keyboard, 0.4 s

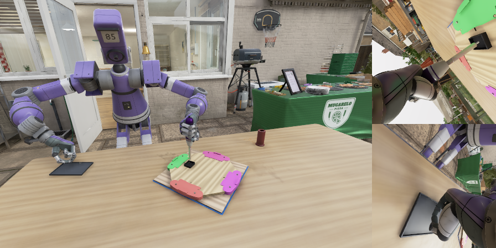R -561 437 665, 40 72 -57, 52 33 79, 0, tips 17 40 106, 19 50 107, 7 44 66, -10 41 59. L 42 285 604, 54 7 -84, 84 -4 54, 0, tips 35 -64 102, 20 -37 68, 5 -36 68, -9 -33 62. Base. Camera 464, -1 36 93, 100 3 0

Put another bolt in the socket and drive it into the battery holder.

L> a1 f2
